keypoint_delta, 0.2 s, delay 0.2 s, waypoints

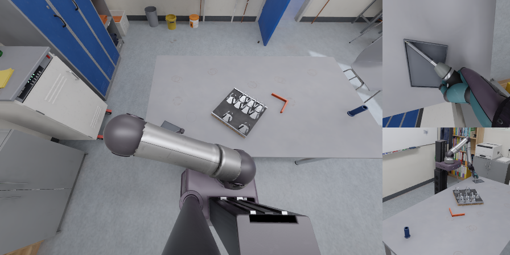R -215 797 331, -57 35 74, 4 91 -40, 0, tips 35 64 102, 20 38 66, 6 37 67, -9 32 63, -22 32 59. Base. Camera 839, 0 91 42, 100 0 0

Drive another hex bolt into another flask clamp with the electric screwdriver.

R503494507495525485498523482t499502499i500506490m500508494r499510495l500510488 B500500500
